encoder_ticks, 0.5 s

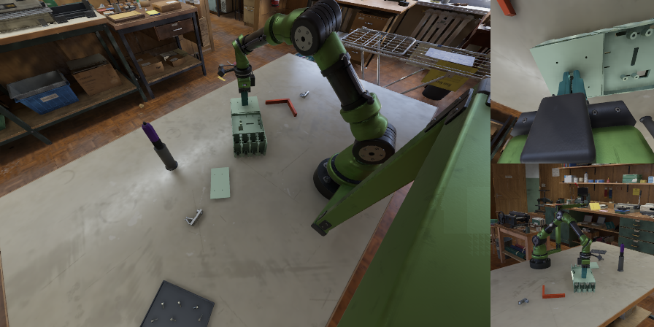R joints -14 44 -25 77 -5 76 96, 506 -23 88, -3 -4 -100, -76 64 0, 7. Camera 31 449 536, 41 -41 -81, -71 -71 0
1886,2549,1758,2924,1996,2912,3143,7

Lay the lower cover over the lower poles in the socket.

1890,2549,1762,2927,2005,2901,3143,0
